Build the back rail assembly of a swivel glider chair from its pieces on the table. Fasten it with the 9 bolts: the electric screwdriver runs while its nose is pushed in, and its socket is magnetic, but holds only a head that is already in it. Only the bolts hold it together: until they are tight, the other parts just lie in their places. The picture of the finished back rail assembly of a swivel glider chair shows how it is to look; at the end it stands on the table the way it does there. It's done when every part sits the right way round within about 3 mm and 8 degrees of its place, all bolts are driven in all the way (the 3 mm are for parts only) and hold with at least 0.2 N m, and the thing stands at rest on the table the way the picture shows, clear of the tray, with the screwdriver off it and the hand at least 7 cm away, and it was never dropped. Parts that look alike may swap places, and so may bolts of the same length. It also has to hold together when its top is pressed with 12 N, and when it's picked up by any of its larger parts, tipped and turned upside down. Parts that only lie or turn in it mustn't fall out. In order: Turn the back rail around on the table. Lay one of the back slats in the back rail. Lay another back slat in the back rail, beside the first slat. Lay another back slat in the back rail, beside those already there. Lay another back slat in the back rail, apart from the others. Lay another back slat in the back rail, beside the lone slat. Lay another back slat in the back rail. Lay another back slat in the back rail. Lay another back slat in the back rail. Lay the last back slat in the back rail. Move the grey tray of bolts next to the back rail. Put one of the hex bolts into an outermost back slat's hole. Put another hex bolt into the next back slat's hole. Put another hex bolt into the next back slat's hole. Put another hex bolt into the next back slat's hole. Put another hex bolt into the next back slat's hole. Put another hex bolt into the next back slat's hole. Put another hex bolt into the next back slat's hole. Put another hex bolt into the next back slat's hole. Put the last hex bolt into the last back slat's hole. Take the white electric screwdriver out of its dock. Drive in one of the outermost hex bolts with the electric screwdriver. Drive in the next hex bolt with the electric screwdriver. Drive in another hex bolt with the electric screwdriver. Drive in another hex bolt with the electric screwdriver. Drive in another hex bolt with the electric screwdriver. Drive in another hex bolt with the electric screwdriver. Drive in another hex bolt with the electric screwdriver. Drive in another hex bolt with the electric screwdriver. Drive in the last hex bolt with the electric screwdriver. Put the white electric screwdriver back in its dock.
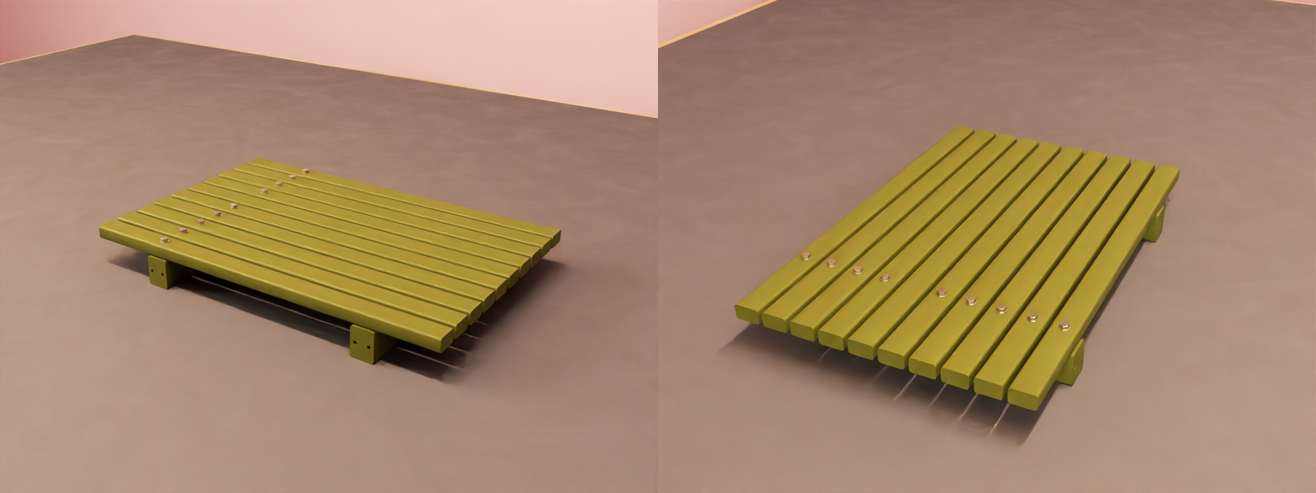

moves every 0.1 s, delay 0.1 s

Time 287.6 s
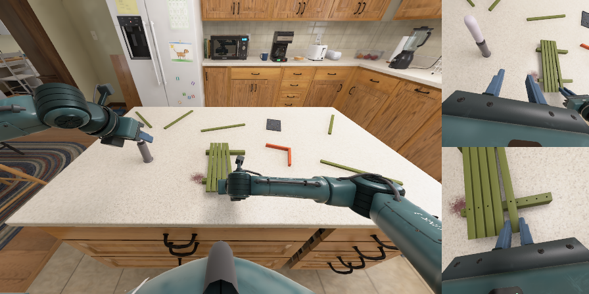C539 R513623338502584554600497501016e586572295 L438567342506577563599504485045e372529263 E500539

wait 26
R501500500
R502500499499500500515
R502500500499500500504
hold
R501499501
hold
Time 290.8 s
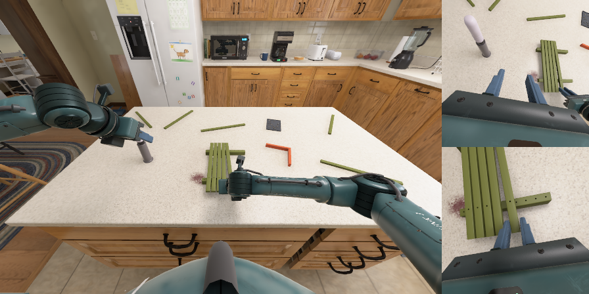C539 R513623338502584554600497501020e586571295 L438567342506577563599504485045e372529263 E500539

R500497500
R500494500
R500490499
R500488499
R502489499500502500500
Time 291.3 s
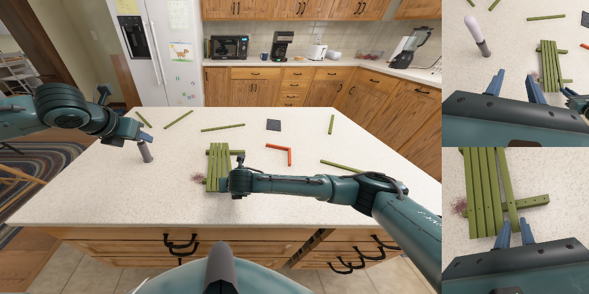C539 R514621338502584554600497501020e587570296 L438567342506577563599504485045e372529263 E500539

R505493499500504501500
R508497499500504501500
R512500499
R515502500
R517503500
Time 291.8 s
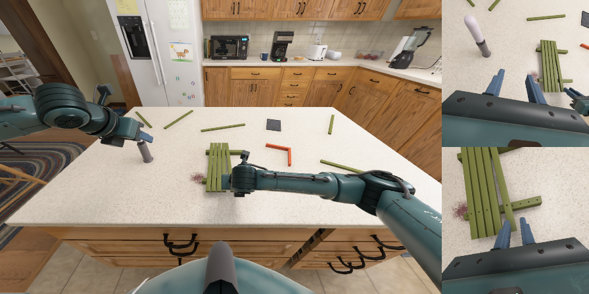C539 R517617337503584554600498497020e589569295 L438567342506577563599504485045e372529263 E500539

R513505500
R506507500
R501509500
R499510501
R496507501
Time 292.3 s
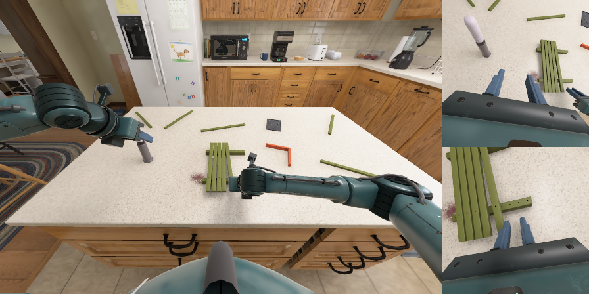C539 R522620337504584554600498497020e594569292 L438567342506577563599504485045e372529263 E500539

R494503500
R493500499
R492500500
R493499500
R495499500
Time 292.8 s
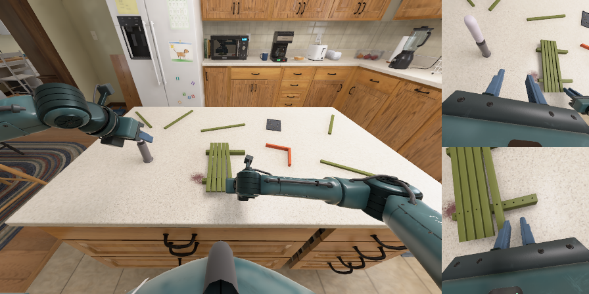C539 R519622337504584554600498497020e591571293 L438567342506577563599504485045e372529263 E500539

hold
hold
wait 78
R500498500
R501496499
R503488500
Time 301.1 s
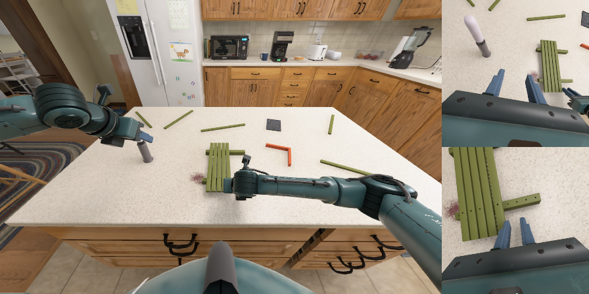C539 R518622337504584554600498497020e590571294 L438567342506577563599504485045e372529263 E500539

R505479500500500500506
R509470501500499500500
R515465502500499501518
R522462504500498501500
R529463504500497501510
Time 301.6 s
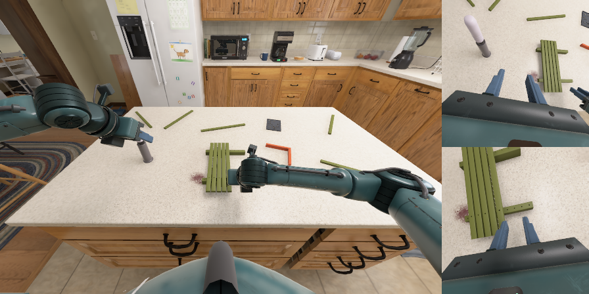C539 R522609338502584554600499497035e595565294 L438567342506577563599504485045e372529263 E500539

R533464505500497502500
R537464506500497502500
R538465506501497501500
R539465507503496500500
R539465507504495499500
